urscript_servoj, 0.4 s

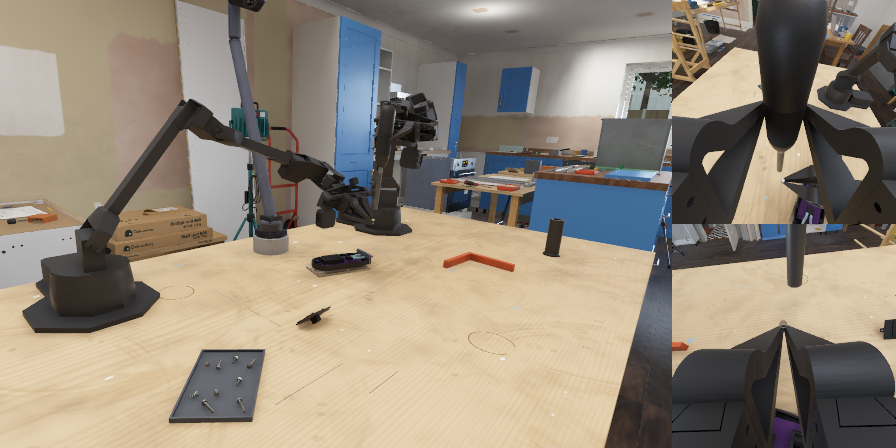R joints 80 37 71 -64 78 -76, 323 22 141, 88 -7 -48, -9 -100 0, 2. L joints 43 7 88 67 45 109, 360 9 324, 5 -94 -34, -99 -8 9, 32. Camera 836 -689 337, -64 74 -23, 75 66 4
servoj([1.4049, 0.6486, 1.2380, -1.1145, 1.3540, -1.3244]) # right
rq_move(248) # right
servoj([0.7495, 0.1258, 1.5284, 1.1615, 0.7938, 1.8971]) # left
rq_move(131) # left

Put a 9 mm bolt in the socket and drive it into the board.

servoj([1.3965, 0.6485, 1.2384, -1.1215, 1.3430, -1.3277]) # right
rq_move(255) # right
rq_move(150) # left
